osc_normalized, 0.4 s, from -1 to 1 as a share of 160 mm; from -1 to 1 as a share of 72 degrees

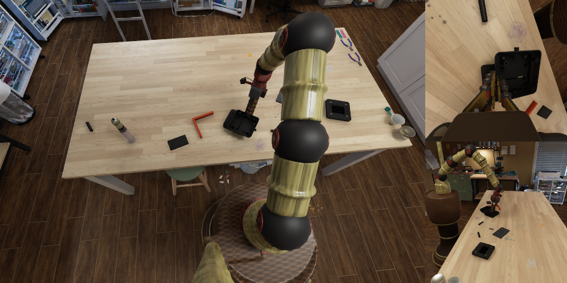R 596 -65 87, -26 15 -96, -81 51 30, 2. Base. Camera 40 184 969, 41 -4 -91, -9 -100 0

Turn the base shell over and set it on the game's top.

[0.248, 0.098, -0.040, 0.000, 0.000, 0.000, 0.99, 0.000, 0.000, 0.000]
